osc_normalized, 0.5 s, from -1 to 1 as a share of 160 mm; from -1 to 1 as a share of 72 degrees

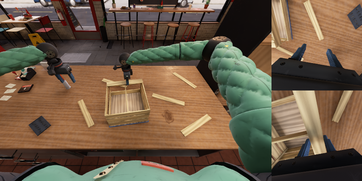R 744 75 955, 0 0 -100, 99 14 0, 45. L 638 472 1061, 0 0 -100, 0 100 0, 70. Base. Head 0 48. Camera 143 6 1521, 66 0 -75, 0 -100 0

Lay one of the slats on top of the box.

[-0.005, 0.000, -0.003, 0.000, 0.000, 0.000, -0.08, 0.000, 0.000, 0.000, 0.000, 0.000, 0.000, -0.27, 0.000, 0.000, 0.000, 0.000, 0.000]
